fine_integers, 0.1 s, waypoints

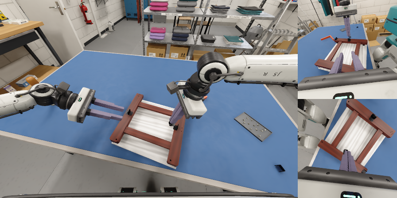R 382 -106 133, 0 20 -98, 99 11 2, 1. L 401 120 156, 0 -89 -46, -100 -1 0, 34. Base. Camera 148 -1 535, 66 0 -75, -1 -100 0
38170,-10603,13338,-20051,-22345,-2218,66,40074,12002,15644,15577,-15410,9463,3391,0,0,0

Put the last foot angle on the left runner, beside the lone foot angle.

37868,-12040,13149,-17172,-25178,-1910,0,40130,12011,15598,15562,-15477,9522,3391,5,1,9
